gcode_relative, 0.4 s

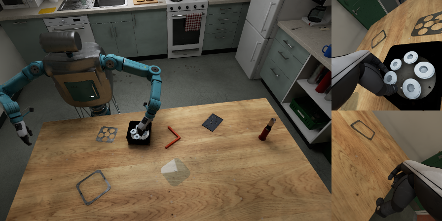R 479 -291 900, 0 0 -100, 97 26 0, 38, tips 15 11 114, 15 84 115, 6 44 74. L 480 415 841, 0 -2 -100, -70 72 -2, 23, tips 15 -20 125, 15 -72 126, 6 -44 68. Base. Camera 1250 499 1902, -66 6 -75, 12 99 -3

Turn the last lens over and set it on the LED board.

T1 G91 G1 X0.0 Y0.0 Z0.0 A0.0 B0.0 C0.0 S37.8
T2 G91 G1 X1.0 Y0.2 Z-3.1 A0.0 B0.0 C0.0 S8.9
T2 M100 (index) 0.7 -1.5 -0.3
